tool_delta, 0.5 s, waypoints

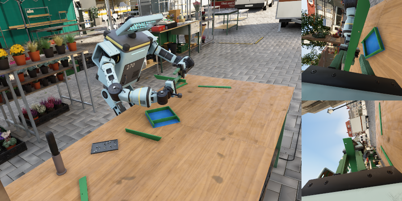R 141 519 1428, 57 -20 80, 12 98 16, 24. L 130 511 1491, -57 22 -79, 12 98 19, 48. Base. Camera 1484, -4 41 91, 100 9 0

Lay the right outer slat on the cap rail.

R491514449465502512476 L510534374438491470500
